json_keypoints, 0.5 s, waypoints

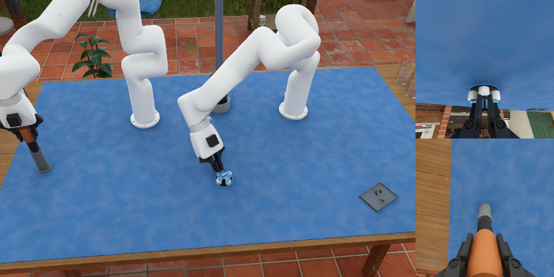R 315 -702 190, 0 0 -100, -17 98 0, 38. L 390 -49 49, 50 36 -79, -57 82 1, 8. Camera 1238 -154 1045, -70 6 -71, 8 100 0
{"right": {"points": [315.2, -701.9, 309.7, 320.1, -730.5, 189.7, 310.1, -673.7, 189.6]}, "left": {"points": [330.6, -91.3, 143.4, 382.3, -36.9, 48.8, 398.5, -60.2, 48.5]}}

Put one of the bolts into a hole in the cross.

{"right": {"points": [315.2, -702.0, 309.6, 319.3, -725.7, 189.7, 311.0, -678.6, 189.6]}, "left": {"points": [328.0, -93.2, 142.9, 382.2, -42.2, 48.2, 393.6, -58.6, 48.0]}}
